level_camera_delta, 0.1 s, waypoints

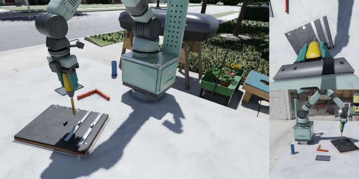R -243 311 589, 6 99 13, 91 0 -40, 40. Camera 527, 1 48 88, 100 -3 0

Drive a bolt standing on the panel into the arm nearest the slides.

R485494524500503500490
